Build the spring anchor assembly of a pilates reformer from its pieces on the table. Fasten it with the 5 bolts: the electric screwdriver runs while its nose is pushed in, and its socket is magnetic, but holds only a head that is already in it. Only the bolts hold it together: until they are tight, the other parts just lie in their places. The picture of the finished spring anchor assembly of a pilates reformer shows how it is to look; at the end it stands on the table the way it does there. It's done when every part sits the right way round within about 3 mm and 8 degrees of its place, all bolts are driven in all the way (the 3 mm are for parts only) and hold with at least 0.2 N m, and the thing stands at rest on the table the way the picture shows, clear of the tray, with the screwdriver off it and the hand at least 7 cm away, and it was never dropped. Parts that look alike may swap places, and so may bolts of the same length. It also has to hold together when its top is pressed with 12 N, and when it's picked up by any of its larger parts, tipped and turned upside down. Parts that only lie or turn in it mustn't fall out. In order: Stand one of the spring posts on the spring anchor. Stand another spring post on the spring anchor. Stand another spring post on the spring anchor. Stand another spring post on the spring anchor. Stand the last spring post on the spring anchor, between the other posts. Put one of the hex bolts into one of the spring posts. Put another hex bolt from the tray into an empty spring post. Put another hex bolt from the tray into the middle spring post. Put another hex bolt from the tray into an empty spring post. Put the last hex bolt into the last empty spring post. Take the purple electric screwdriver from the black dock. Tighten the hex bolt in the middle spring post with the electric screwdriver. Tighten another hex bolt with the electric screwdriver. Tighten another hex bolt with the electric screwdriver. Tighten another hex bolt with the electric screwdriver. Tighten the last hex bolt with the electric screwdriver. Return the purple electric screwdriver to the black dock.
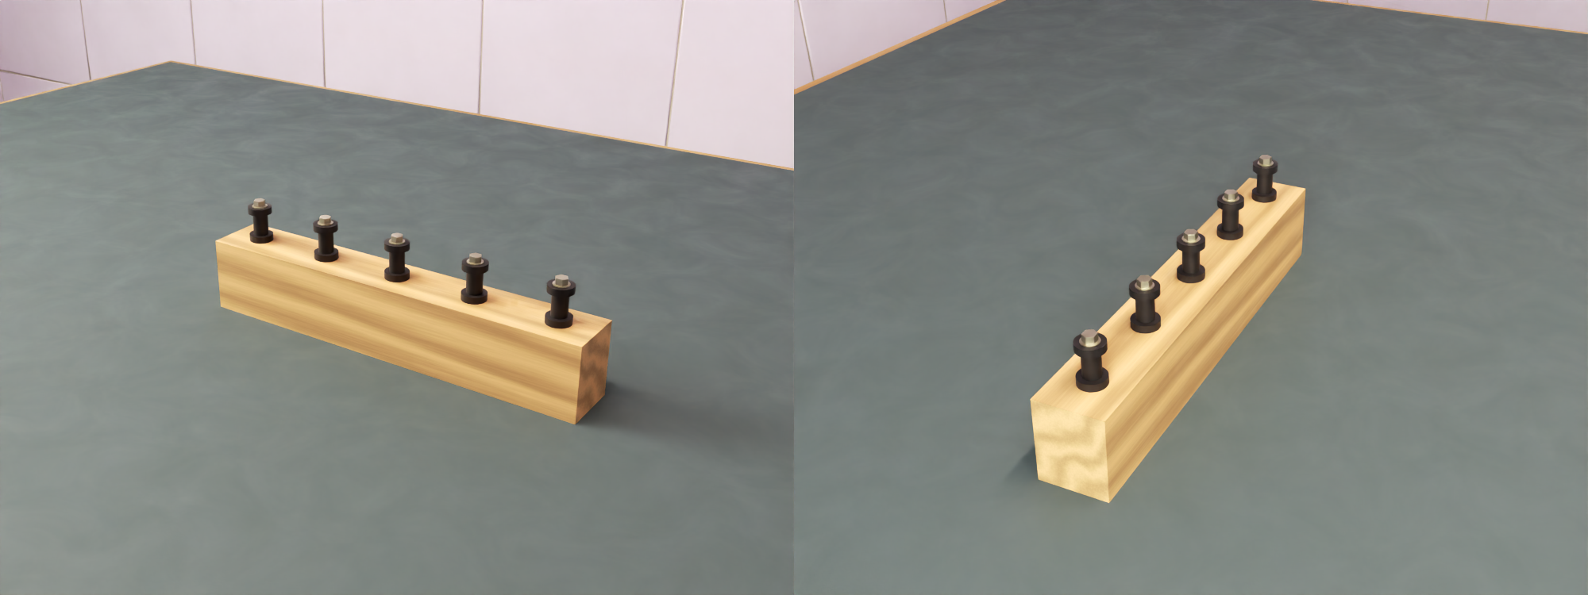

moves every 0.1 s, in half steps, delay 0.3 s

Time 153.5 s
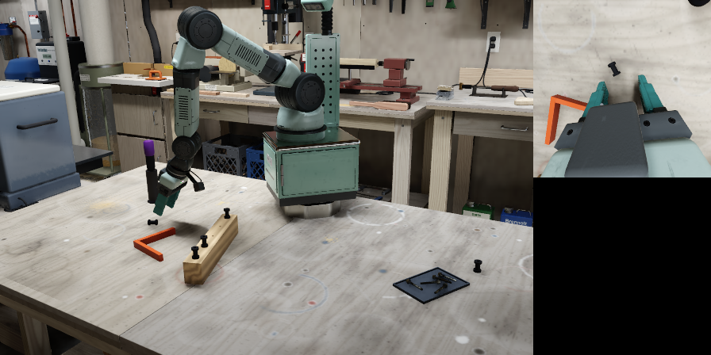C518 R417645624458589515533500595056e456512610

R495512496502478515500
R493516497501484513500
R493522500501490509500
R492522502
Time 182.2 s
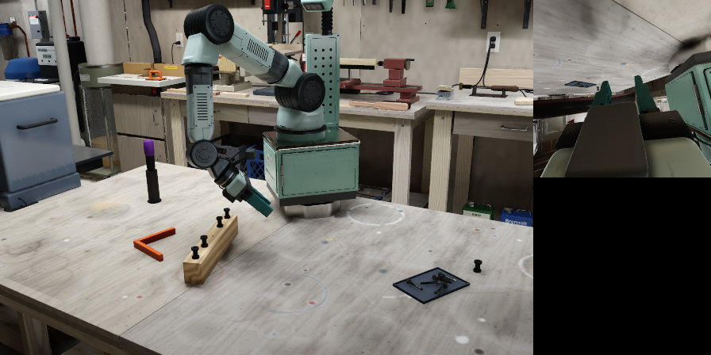C518 R500630579569571510484502599044e463512600

R594502478494472520500
R593504479492472519500
R594506481491472517500
R594504481491472517500
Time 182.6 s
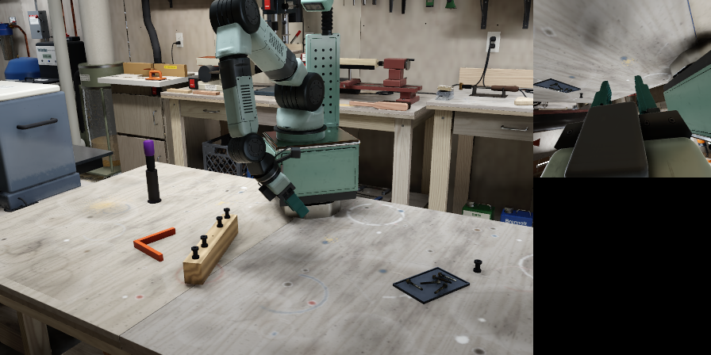C518 R521630575555581521463501593044e481506589

R597504479489472516500
R598504476487472517500
R597502474487472517500
R596502477486472515500
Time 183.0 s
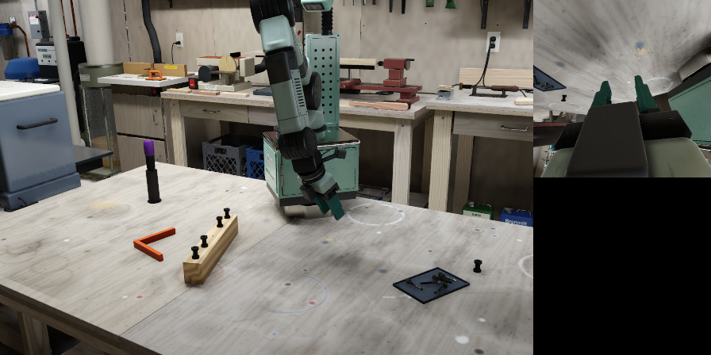C518 R543631571538589526443500582044e504503581

R594502481485472514500
R598502481485472514500
R601504479482472513500
R599510475482472513500
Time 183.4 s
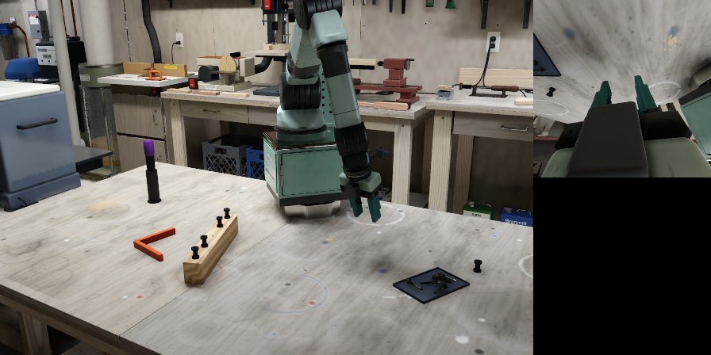C518 R561632567523595523429500570044e531501580

R597512472481472511500
R600514472478472511500
R596514473478472511500
R597516474477472509500
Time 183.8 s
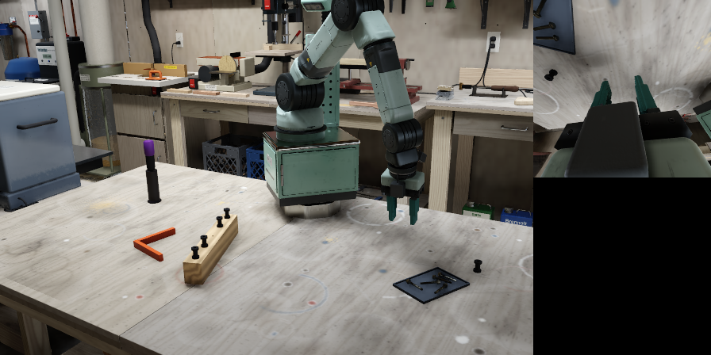C518 R583633562509599514415500553044e555504585

R592518478479472508500
R587524478480474505500
R580530478480476505500
R563538476483482503500
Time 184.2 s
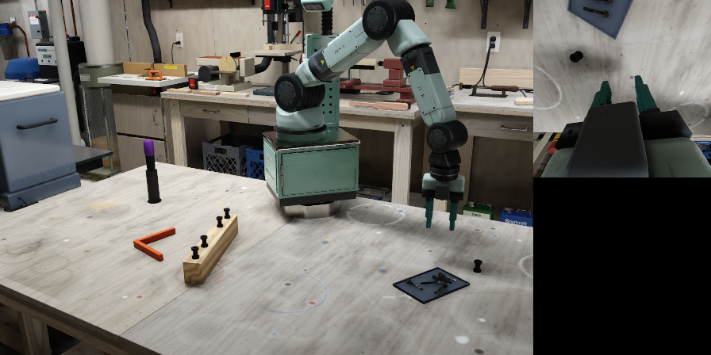C518 R608637556499600497405500531044e576511593

R539540479491488501500
R518534484496494500500
R508524493
R501512497
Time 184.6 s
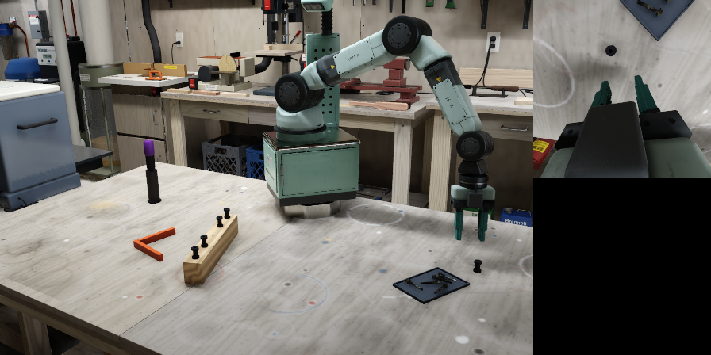C518 R623644551497599484401500515044e590522599

hold
hold
hold
hold
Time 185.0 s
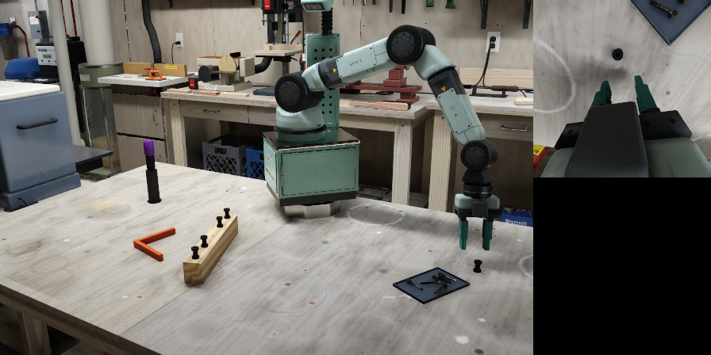C518 R625648549497599483401500514044e592528598

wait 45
R500500500497496499500
R501496497496488500500
R499494494494480501500
R498494492491474501500
R498494489488470500500
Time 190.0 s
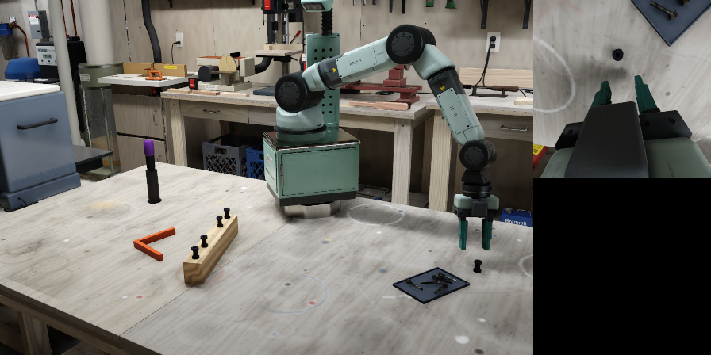C518 R625648549498598482401500511044e592527599

R499496487486466499500
R497500488485466498500
R497500488484466496500
R496498486481466495500
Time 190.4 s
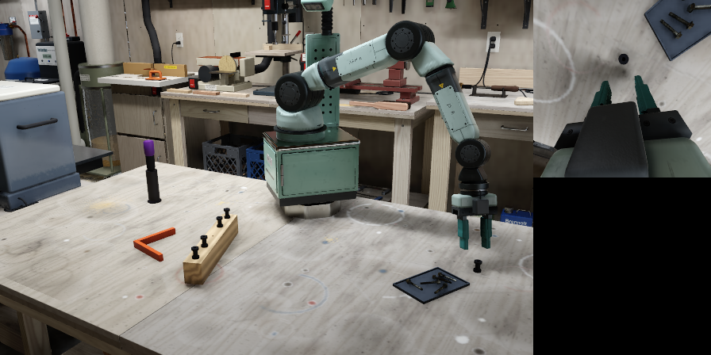C518 R625647547501597476400500494044e592525600

R496496486481468495500
R498498485481470492500
R497498483478474490500
R497502483477478488500
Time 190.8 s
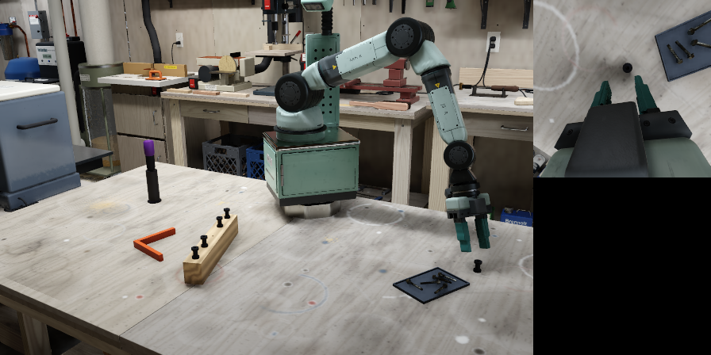C518 R624647544513592464406500465044e592524602

R497506483477484486500e536532532
R495510484480492486500
R497514488482498490500
R497518490487502494500
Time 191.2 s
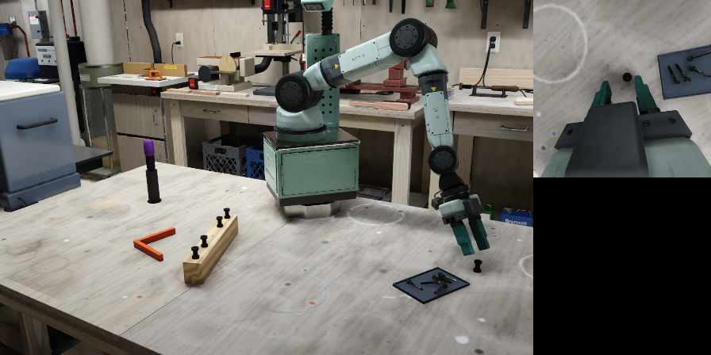C518 R623647540528584453415500448044e595525605

R500520496
R501516497
R500514500499500498500
R500512500
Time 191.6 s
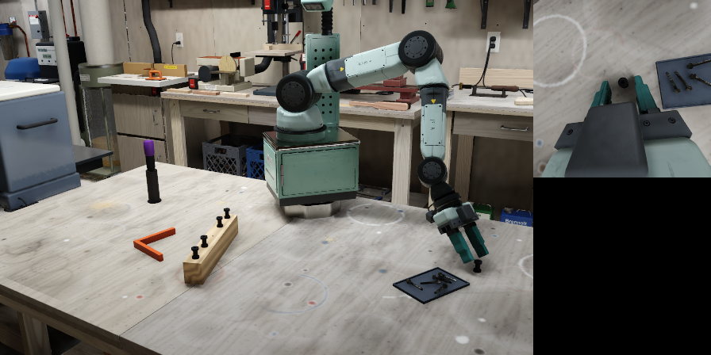C518 R623650538534576445415500447044e602534611

R500508500
R500506500
R500504500
R500504500
